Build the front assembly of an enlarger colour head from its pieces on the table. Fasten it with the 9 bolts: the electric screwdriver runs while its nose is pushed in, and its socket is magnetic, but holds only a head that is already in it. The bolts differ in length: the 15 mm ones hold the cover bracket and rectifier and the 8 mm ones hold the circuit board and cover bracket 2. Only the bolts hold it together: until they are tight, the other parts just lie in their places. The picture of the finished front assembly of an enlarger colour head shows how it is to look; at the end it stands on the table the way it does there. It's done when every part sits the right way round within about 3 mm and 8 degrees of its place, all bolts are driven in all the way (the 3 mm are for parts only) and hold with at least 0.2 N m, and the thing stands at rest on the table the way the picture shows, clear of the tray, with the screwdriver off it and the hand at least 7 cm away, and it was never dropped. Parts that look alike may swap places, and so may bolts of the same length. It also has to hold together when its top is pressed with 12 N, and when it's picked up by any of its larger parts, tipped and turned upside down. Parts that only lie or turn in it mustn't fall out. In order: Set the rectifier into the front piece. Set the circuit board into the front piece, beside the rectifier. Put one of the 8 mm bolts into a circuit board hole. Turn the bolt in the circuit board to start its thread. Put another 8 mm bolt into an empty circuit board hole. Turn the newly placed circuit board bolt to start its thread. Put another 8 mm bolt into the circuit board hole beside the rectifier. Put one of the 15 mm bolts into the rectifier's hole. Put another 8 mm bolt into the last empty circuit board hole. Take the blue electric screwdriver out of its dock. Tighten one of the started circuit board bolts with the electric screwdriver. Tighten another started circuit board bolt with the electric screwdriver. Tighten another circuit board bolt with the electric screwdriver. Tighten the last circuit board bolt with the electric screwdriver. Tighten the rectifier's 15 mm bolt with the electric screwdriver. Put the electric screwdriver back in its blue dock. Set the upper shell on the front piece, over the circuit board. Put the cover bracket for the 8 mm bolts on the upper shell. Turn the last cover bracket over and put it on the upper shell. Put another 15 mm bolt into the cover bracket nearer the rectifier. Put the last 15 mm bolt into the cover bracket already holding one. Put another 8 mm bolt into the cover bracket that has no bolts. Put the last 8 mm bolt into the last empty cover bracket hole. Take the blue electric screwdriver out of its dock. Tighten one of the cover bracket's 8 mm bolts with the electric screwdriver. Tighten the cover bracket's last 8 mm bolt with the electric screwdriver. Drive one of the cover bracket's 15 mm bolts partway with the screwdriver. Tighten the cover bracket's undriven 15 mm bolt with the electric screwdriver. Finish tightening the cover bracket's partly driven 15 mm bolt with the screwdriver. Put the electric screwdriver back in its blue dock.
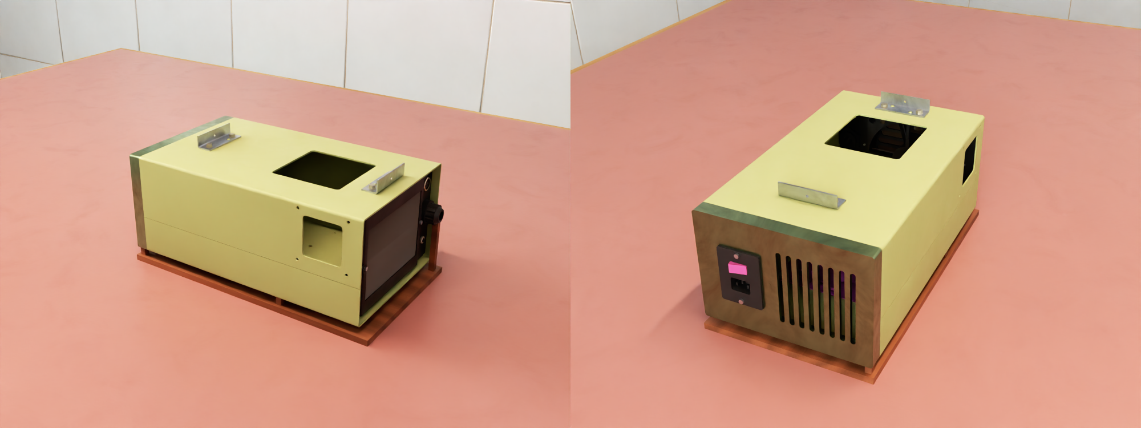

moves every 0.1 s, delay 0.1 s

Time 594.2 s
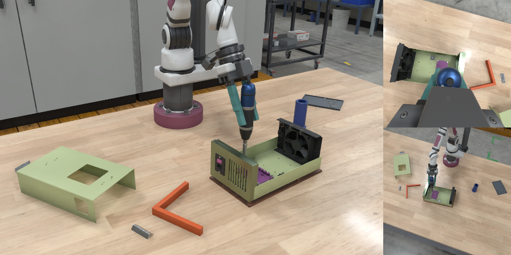C526 R532601467526591468423500436033

R494506507
R498504502
hold
hold
